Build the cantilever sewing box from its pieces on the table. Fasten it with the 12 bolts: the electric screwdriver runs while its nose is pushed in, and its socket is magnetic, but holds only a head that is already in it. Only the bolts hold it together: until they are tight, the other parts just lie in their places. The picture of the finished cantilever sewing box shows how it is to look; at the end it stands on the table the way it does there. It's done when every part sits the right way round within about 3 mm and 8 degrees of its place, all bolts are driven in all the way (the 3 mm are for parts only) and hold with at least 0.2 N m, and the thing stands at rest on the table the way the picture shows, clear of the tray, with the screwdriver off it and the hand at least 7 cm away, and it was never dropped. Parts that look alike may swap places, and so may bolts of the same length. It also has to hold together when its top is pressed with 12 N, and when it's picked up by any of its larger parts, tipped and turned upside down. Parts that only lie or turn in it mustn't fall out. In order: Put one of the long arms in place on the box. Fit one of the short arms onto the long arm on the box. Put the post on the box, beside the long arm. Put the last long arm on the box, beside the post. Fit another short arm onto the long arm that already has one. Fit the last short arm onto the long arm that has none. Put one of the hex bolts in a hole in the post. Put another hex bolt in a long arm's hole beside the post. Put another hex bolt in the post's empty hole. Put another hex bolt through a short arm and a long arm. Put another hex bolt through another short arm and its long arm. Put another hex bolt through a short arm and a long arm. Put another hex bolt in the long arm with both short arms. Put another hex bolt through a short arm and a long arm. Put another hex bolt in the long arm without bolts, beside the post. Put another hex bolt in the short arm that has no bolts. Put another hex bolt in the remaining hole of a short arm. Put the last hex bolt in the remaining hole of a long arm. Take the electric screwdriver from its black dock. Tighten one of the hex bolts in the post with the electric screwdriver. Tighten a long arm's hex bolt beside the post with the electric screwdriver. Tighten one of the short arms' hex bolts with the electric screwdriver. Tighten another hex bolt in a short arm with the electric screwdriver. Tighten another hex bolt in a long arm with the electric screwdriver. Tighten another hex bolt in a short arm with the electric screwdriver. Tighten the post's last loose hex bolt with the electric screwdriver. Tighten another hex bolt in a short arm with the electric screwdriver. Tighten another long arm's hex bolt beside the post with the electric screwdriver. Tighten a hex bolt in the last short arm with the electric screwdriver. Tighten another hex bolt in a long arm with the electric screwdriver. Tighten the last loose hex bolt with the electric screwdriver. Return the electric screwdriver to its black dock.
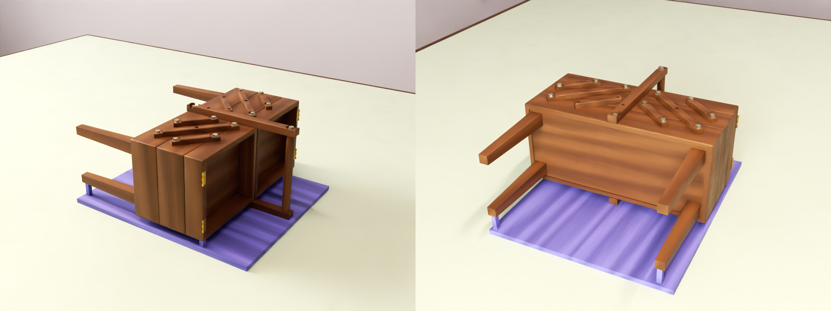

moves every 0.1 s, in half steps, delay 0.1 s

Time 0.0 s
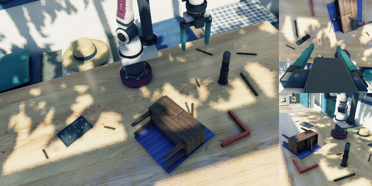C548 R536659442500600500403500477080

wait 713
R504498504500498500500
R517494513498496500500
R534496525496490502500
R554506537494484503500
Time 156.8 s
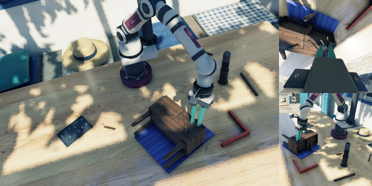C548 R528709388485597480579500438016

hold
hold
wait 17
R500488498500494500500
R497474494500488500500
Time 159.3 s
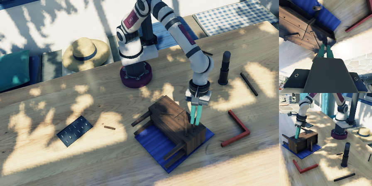C548 R526705385491597478593500464007

R491504485500454500500
R495512490500472500500
R498516496500486500500
R498514498
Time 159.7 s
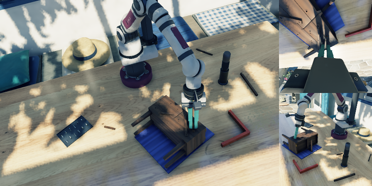C548 R525707382498597476600500493007

R500508500
hold
R500500500
hold
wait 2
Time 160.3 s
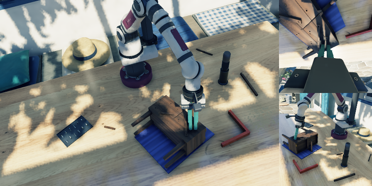C548 R525708382499597476600500494007

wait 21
R502502502
R502504502
R500506500
R500506500
hold
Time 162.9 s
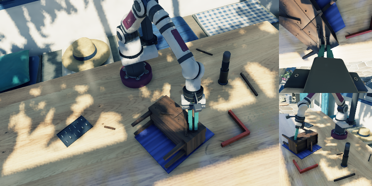C548 R525709382499597476600500494007

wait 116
R500500500502500500514
R500500500502500500509
hold
hold
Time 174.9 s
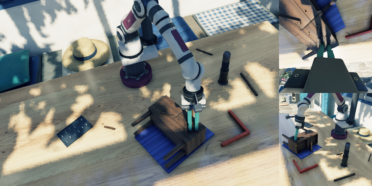C548 R525709382499597477600500494018

hold
hold
R500496500
R502478502
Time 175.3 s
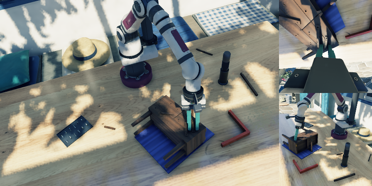C548 R525709382499597477600500494016

R513470507498500502500
R539484527497500508500
R562504545497498512506
R573516556495496514500
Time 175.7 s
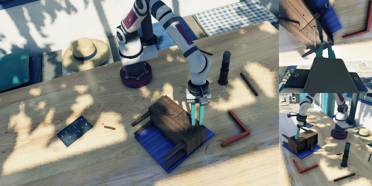C548 R532706387494597475600505494016

R576522560495496516500
R574524562496496518500
R572522564496496518500
R572522564496494518500
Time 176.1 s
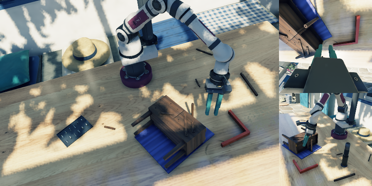C548 R546710399483594471598517496022

R572524566496494518500
R573524570496494518500
R571524574495492516500
R567526576497492514500
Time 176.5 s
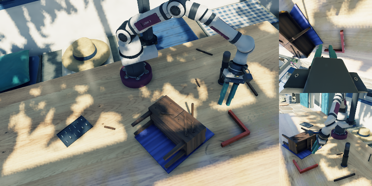C548 R562714413470589467595531499022

R565526579497492510500
R563526579499492506500
R559526577500490504500
R557528577502490498500
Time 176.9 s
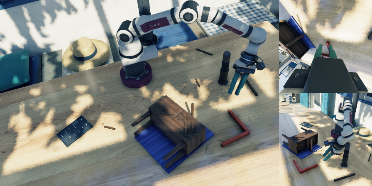C548 R575719430466586463592539504022

R557528579503490492500
R558526583505490486500
R554526586506490477500
R552530586507488469500
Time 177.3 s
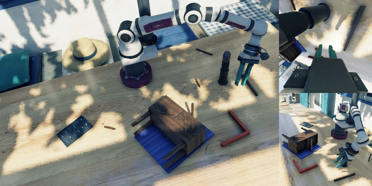C548 R587725448474589462594533511022

R550532584509488463500
R543532580511490461500
R534530567511492465500
R522532542508496477500
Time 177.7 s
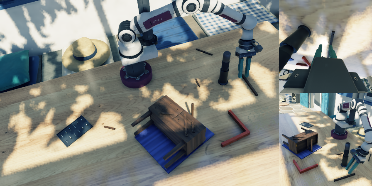C548 R596732465499594465598508520022

R512530519505498488500
R505524506
R502514500
hold
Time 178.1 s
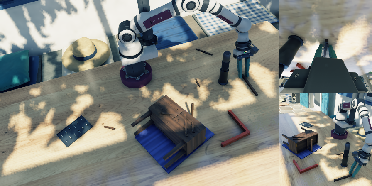C548 R599738469507594467598500521022

hold
R500500500
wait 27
R502498500
R502498500500500500478
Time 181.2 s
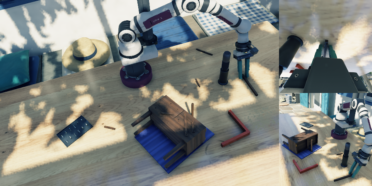C548 R599739469508594467598499521022

hold
hold
hold
hold
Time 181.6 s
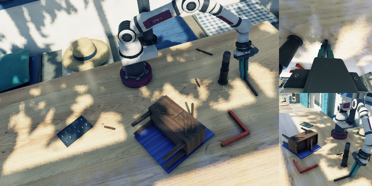C548 R599738469508594467598499521009

hold
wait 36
R500494500500502500500
R500476498500504500500
R499452492500510498500
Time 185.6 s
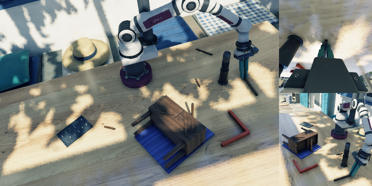C548 R599736469507594467598499520008

R492430483497522494500
R483416471495536492500
R472416458491548491500
R461422449487556489500
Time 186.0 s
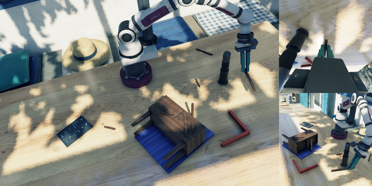C548 R597722465506593464600494501008

R451432442483562485500
R442440437478564482500
R432446434474564480500
R424454433470560481500
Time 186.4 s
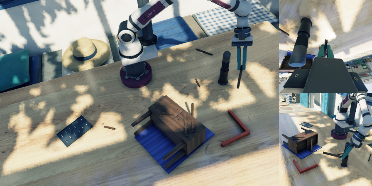C548 R586708453499588452589479460008

R418466433466556479500
R416476437464552477500
R412482440460546477500
R408490440458542478500
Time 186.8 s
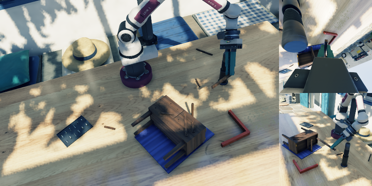C548 R569701439491575434562452437008

R408496442456538478500
R409500446452534478500
R405506448448530477500
R403510452446528477500
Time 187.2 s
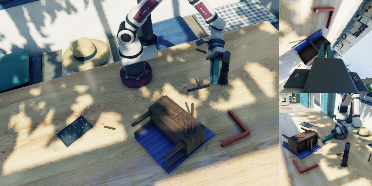C548 R550701427483552416535424445008

R400514459442526475500
R400518465439524471500
R409520470441522471500
R421520475450518474500
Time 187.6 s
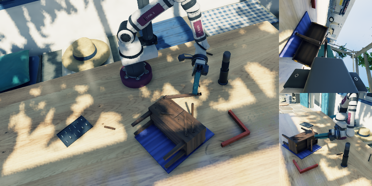C548 R529704418474518405510403479008

R442520483467512485500
R465520489481508494500
R484518495
R496516498
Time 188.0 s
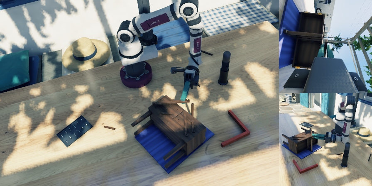C548 R519708414467500406499400501008

hold
hold
hold
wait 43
R500502500500500500515
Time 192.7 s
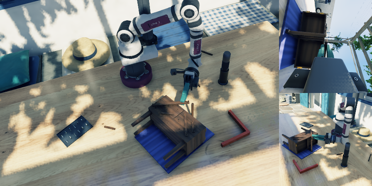C548 R519710414467500406499400500008

R500502500500500500508
hold
hold
hold
R505500512
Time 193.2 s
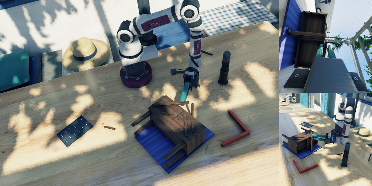C548 R519710414467500406499400500016

R513500529500498500500
R515500533517498511500
R512498521540498525500
R505494508557498531500
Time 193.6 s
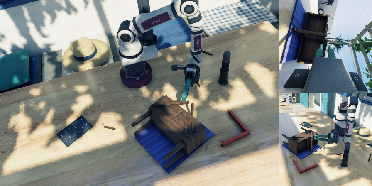C548 R521710419468506406505400492016

R502494500565498530500
R500492496569494526500
R500492496568492520500
R497492494567490512500
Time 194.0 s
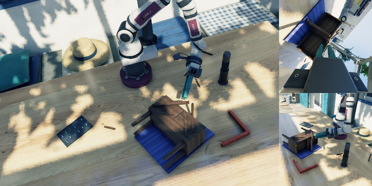C548 R521708419466543417526419447016

R497492494566488502500
R497492492564490492500
R497490492561492483500
R495488490558498471500
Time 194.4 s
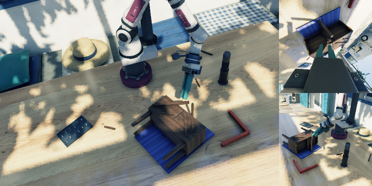C548 R520707418472578444531452418016

R495490490551504463500
R497492492546512458500
R497492494544518454500
R497494492540520452500
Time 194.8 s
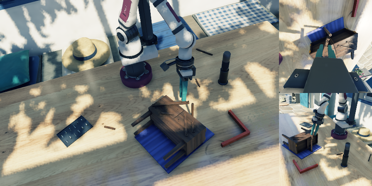C548 R520704417496598479516480403016

R499498492534520453500
R500510496525516462500
R500524500512508479500
R500528500505504491500
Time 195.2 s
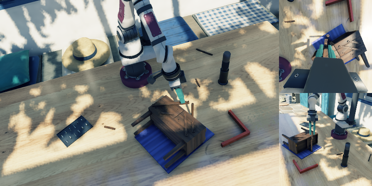C548 R519705415525597499500499400016

R500522500
R500514502
hold
hold
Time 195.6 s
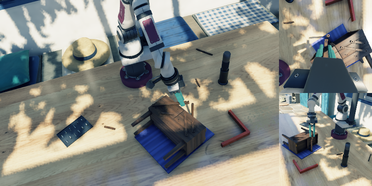C548 R519709415527596500499501400016

R500500500
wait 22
R500500500500500500484
hold
hold
hold
hold
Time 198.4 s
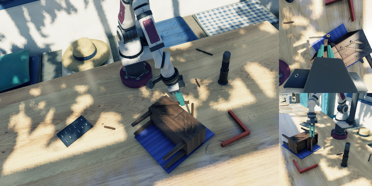C548 R519709415527596500499501400011

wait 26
R500494498
R500478496500504500500
R497468494502516502500
R493474489507542505500
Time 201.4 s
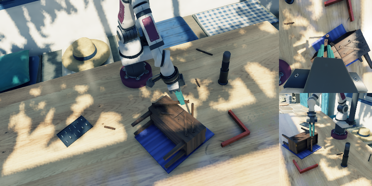C548 R519706415527596500497501400010

R488484481511564507500
R486492477511576509500
R484496477509582509500
R484498477507584507500
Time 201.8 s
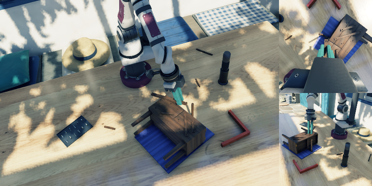C548 R517703410518598495444506417010

R484498477507584507500
R484498477505584508500
R484500477501584506500
R486500477499584506500
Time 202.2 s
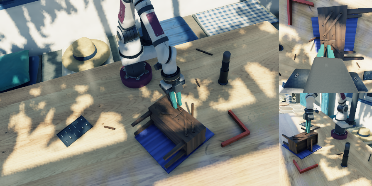C548 R514703406509599490409504459010

R486500477499584506500
R486502477494586505500
R486504477492584505500
R486502477490584505500
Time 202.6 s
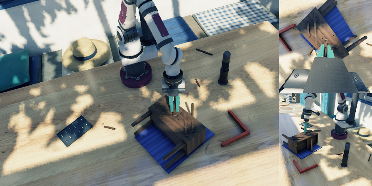C548 R511703400497599486402500520010

R486504477488582505500
R486506479486576503500
R486510483486562503500
R491514491490540503500
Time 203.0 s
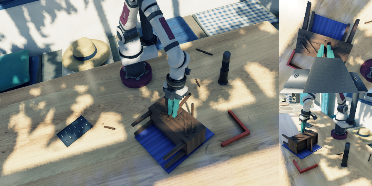C548 R508704395485597483429501570010

R495518494494522503500
R498516498
R498514500
hold
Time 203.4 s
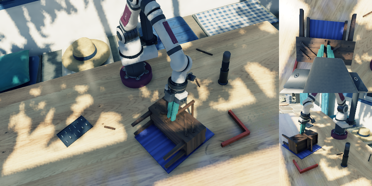C548 R507708394480596482440503580010

hold
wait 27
R500502498
R500504498500502500500
R500506500
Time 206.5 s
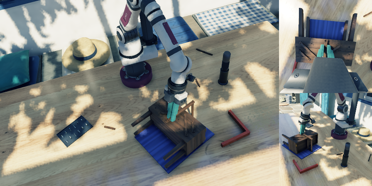C548 R507709394480596482440503580010

hold
hold
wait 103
R500500500500500502515
R500500500500500502506
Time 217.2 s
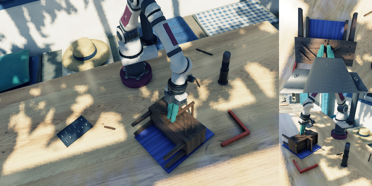C548 R507709394480596482440503580010

hold
hold
R500496500
R498478502500498498500
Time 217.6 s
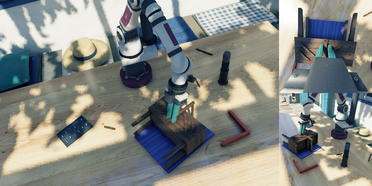C548 R507709394479596482440502580016

R503466510498494496506
R517472533491484495500
R535484555485474493500
R556496567483468493500
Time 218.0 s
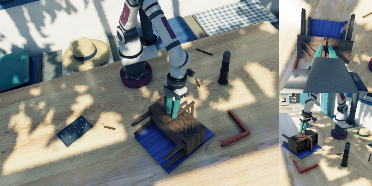C548 R509703398484596476434508575022

R571504574488466495500
R575508576492466497500
R575510578494466501500
R573512578496468502500
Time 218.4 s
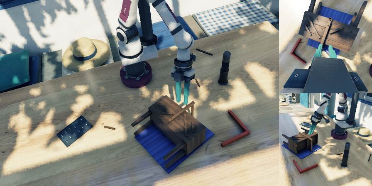C548 R521704412493593464420516558022

R569516580500468504500
R567516580505468508500
R566514582507470509500
R564514585509470511500
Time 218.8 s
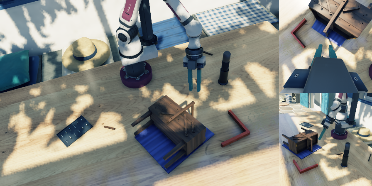C548 R536706429497592461408513537022

R558516587511470513500
R556518587513470513500
R552520588517470515500
R548520592522468516500
